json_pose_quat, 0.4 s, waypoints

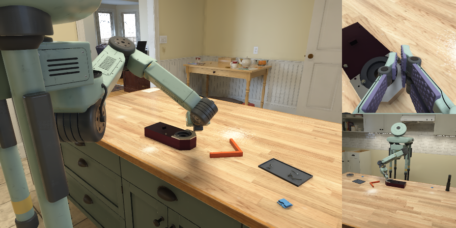R 748 57 860, 59 63 -51, 73 -68 0, 6. Base. Camera -4 -515 1222, 69 65 -32, 68 -73 -1
{"arm": {"position": [0.748, 0.057, 0.860], "rotation": [0.199, -0.797, -0.343, -0.456], "gripper": 0.006}, "base": [0.000, 0.000, 0.000]}

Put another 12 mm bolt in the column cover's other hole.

{"arm": {"position": [0.758, 0.087, 0.873], "rotation": [0.108, -0.882, -0.390, -0.239], "gripper": 0.000}}
